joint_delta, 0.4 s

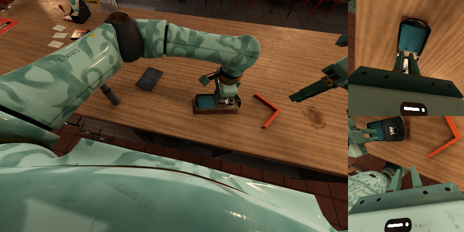R joints 76 67 -53 106 151 -124 -122, 436 -308 210, -17 37 -91, 38 -83 -41, 25. L joints 95 -5 -96 77 115 -99 37, 463 -98 92, 1 -1 -100, 97 23 0, 13. Torso joints 255. Base. Camera 160 13 507, 40 9 -91, 23 -97 0

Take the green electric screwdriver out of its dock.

L518501507504521488506500
